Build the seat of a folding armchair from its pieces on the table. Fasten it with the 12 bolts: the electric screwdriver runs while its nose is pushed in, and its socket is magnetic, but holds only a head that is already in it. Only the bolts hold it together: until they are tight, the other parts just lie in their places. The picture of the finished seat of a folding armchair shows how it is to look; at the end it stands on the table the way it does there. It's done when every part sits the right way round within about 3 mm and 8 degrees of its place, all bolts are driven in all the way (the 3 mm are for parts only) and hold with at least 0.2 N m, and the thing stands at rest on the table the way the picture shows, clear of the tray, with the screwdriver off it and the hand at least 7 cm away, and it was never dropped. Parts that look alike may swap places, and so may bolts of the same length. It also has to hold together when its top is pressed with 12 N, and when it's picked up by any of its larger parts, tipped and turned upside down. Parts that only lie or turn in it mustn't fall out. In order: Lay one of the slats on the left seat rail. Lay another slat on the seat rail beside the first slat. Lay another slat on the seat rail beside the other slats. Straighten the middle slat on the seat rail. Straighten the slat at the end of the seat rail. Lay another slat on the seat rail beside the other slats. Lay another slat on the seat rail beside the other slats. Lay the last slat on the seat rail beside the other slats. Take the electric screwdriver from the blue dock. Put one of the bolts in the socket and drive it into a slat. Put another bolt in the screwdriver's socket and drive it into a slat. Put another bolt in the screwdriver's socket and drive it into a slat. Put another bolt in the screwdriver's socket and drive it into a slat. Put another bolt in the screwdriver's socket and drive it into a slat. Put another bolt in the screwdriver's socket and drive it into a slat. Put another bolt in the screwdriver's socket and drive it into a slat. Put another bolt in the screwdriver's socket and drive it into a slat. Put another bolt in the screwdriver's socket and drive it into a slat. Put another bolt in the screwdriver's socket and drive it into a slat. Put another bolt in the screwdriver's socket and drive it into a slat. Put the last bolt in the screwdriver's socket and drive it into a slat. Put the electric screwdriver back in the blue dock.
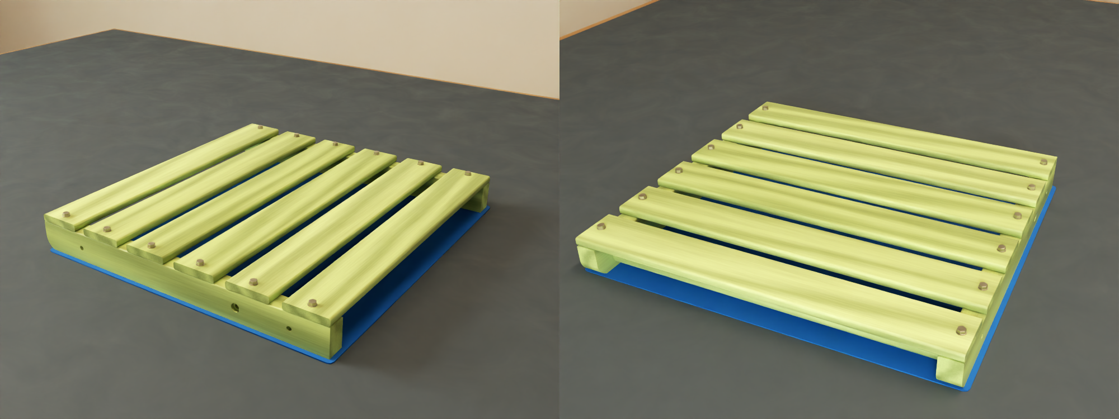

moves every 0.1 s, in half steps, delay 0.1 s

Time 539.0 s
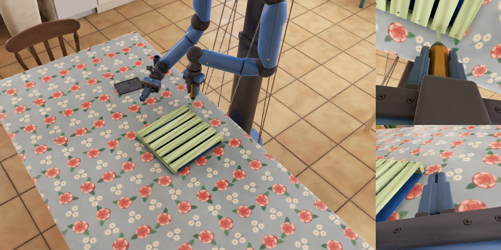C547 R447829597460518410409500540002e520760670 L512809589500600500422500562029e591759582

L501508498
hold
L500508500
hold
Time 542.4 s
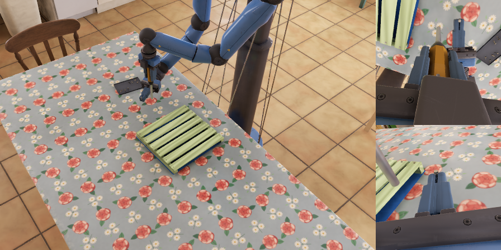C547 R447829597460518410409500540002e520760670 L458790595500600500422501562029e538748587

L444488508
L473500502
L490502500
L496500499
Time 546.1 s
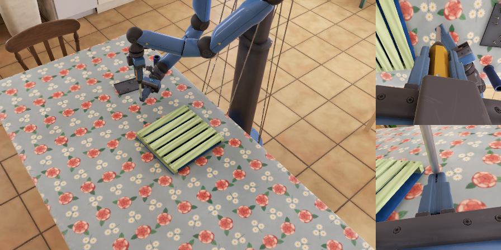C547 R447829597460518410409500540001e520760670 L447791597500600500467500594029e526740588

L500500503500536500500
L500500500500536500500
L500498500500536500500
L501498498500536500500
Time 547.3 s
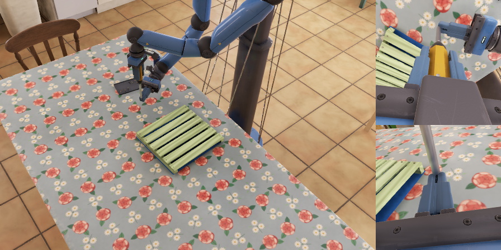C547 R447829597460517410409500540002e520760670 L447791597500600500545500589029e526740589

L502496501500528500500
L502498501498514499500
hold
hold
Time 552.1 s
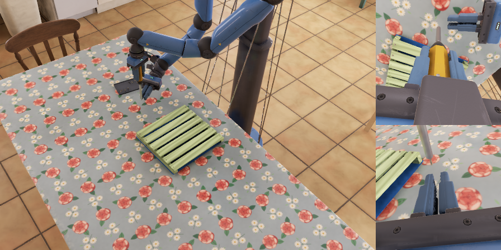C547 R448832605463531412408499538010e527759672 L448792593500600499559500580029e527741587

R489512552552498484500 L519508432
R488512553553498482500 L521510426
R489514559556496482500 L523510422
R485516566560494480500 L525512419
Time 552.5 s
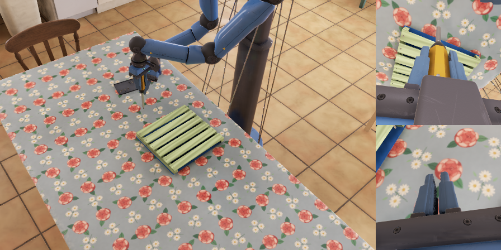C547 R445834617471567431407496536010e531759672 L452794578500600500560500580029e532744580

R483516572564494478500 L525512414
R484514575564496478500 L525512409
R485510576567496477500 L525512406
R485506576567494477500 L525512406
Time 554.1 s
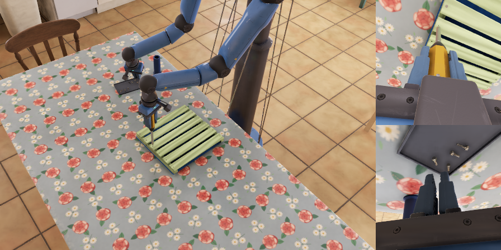C547 R436842657508593537403499524010e499757662 L465804531500600500560500580029e538746563

hold
hold
hold
hold
hold
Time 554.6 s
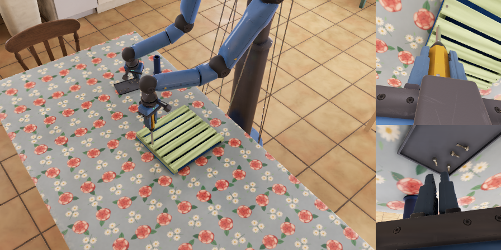C547 R436842657508593537403500523010e499757662 L465804531500600500559500580029e538746563

hold
hold
hold
hold
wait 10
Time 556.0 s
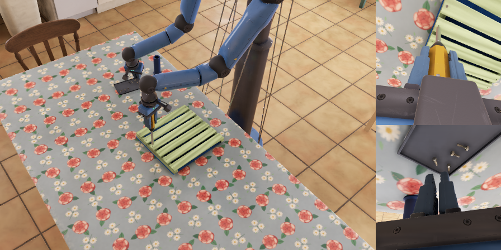C547 R436842657508593537403500523010e499757662 L465804531500600500559500580029e538746563

hold
hold
hold
hold
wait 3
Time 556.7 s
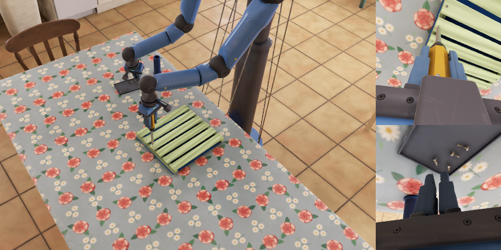C547 R436842657508593537403500523010e499757662 L465804531500600500559500580029e538746563

hold
hold
hold
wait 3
R502504501500506500500
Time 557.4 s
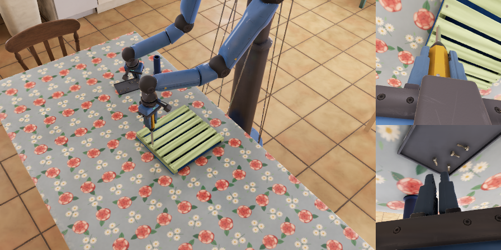C547 R436842657508593537403500523010e499757662 L465804531500600500559500580029e538746563

R503514500500514500500 L500500500
R501520498500518500500 L500502500
R501522498500514500500 L500504500
R501518498500508500500 L500504500
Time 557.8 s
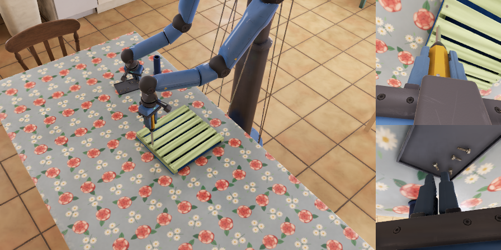C547 R436845657512593536406500533010e497757661 L465805531500600500559500580029e538746563

R500512500 L500502500
R500506500 L500502500
R502506501 L500504500
R502506501 L500506500
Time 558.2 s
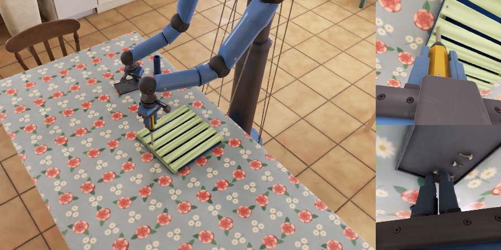C547 R436848657513593535406500535010e494756661 L465805531500600500559500580029e538745563

R500506500 L503506500
R500504500500500500490 L503506502
L500506503
hold
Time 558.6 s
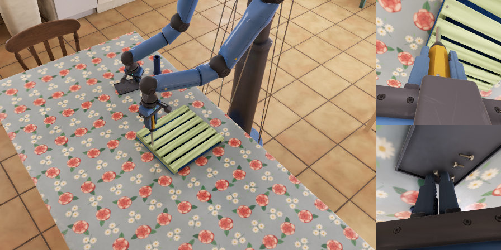C547 R437849657513593535406500535010e494756660 L465805531500600499559501580029e538746564

L498504499
hold
L504506498
R500498500 L504506501
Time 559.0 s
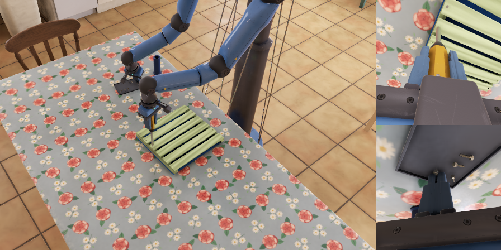C547 R437849657513593535406500535002e494756660 L465805531500600500560500580029e538746563

R498490499 L501506506
R496484492 L499506504
R495490484 L500506500
R492498477
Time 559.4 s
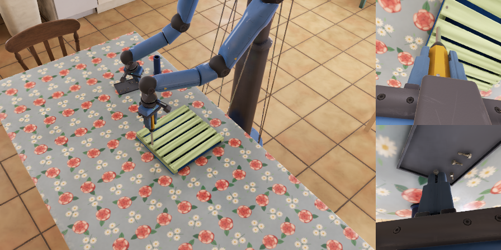C547 R436846655513593535406500535002e494756660 L465806531500600499560500580029e538746564

R491500476
R492504481 L500500500
R497512490
R501512496500500500515
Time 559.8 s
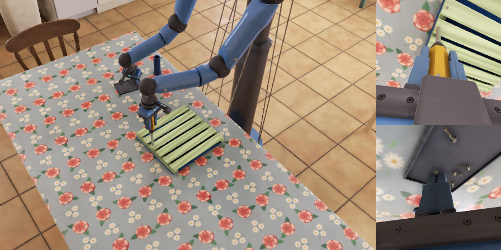C547 R434848651513593535406500535002e490754658 L465807531500600500559500580029e538746563

R501506498500500500508
R500502500
hold
hold
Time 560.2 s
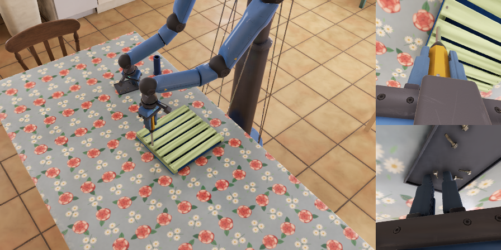C547 R434849650513593535406500535010e489754657 L465807531500600500560500580029e538746564

hold
hold
hold
R502502501496500502500
R500504500489500504500
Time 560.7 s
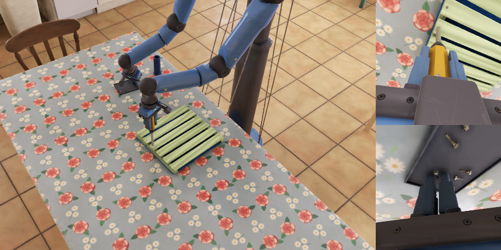C547 R434849650512593534406500535010e490754658 L465807531500600500559500580029e538746563

R500504500480500507500
R502506501473500510500
R502506501472500511500
R502504501472500511500
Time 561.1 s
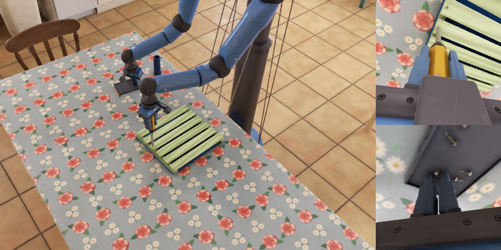C547 R434849650506598517406500535010e499757663 L465807531500600500559500580029e538746563

R500504500476500509500
R500502500482500507500
R500502500489500504500
R499502502
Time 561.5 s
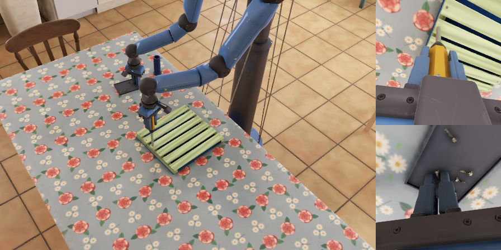C547 R434850650501600502406500535010e504758666 L465807531500600500559500580029e538746564

R499504502
hold
hold
R500504500501502498490
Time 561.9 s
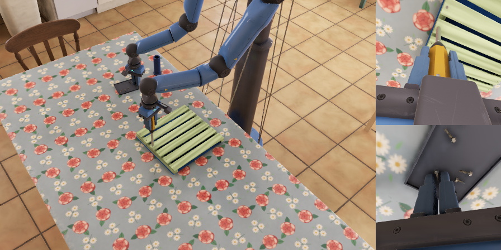C547 R434850650500600502406500535010e504758666 L465807531500600500559500580029e538746564

hold
R500504500502500501500
hold
hold
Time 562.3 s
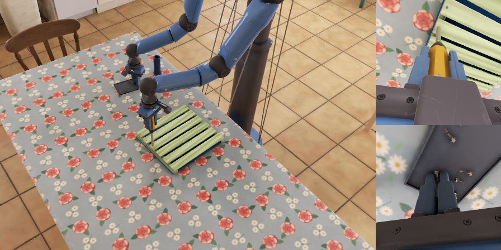C547 R434850650500600502406500535002e504758666 L465807531500600500560500580029e538746564

hold
hold
R500504503
hold
hold
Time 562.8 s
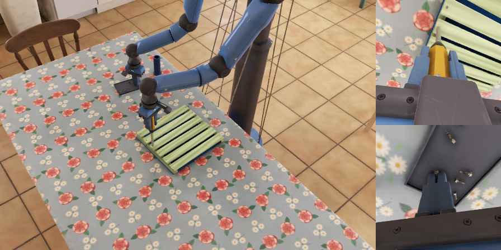C547 R434850650500600502406499535002e504758666 L465807531500600500559500580029e538746563

hold
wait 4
R502490501 L500500500
R500470500498500499500 L500504500
R503458482486500505500 L500506500
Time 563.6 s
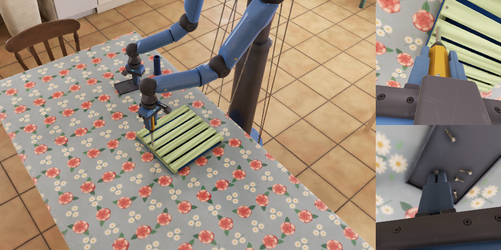C547 R434847650500600502407500536002e506759667 L465807531500600500559500580029e538746563

R509458462472500511500 L502508501
R515468439458502516500 L502510501
R518478419446502522500 L503510500
R520484410438502526500 L501510498
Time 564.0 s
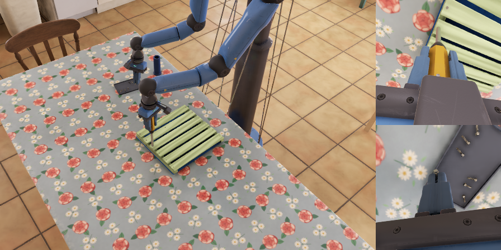C547 R437840638488596473407499536002e518760670 L465808531500600500560500580029e538746563

R520484410435502527500
R520480413436502525500
R522478417439502525500
R522478424442502524500
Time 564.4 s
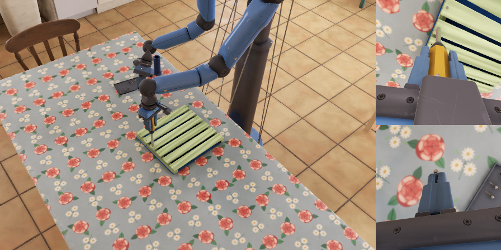C547 R441836621474574438407499538002e526759671 L465808531500600500559500580029e538745563

R519478432446502522500
R518478436448502519500
R515478439451502518500 L500510500
R513478442454502518500
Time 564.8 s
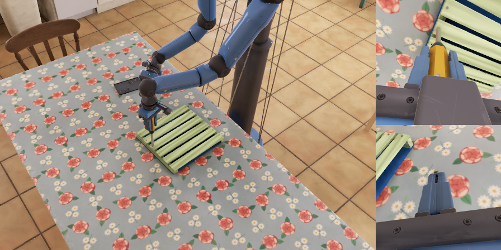C547 R446831604463534414408500539002e526759672 L465808531500600500559500580029e538745563

R507484458468502513500
R499492472484502508500
R496498482
R499500492
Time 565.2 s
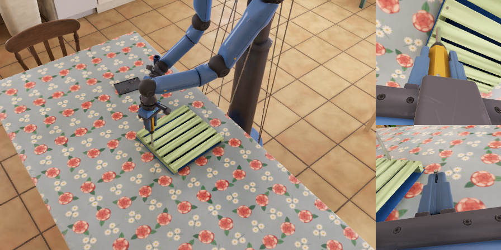C547 R447829597460518410409500540002e520760670 L465808531500600500559500580029e537745563

R500500497
R500500497 L500510500
hold
L503508500
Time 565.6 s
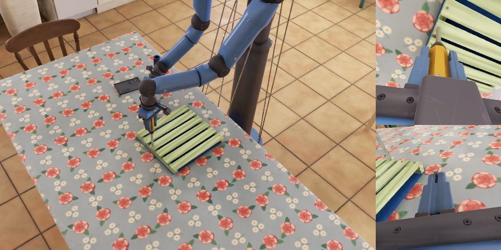C547 R447829597460518410408500540002e520760670 L465809531500600500559500580029e537745563

hold
hold
R498500499
L501510498
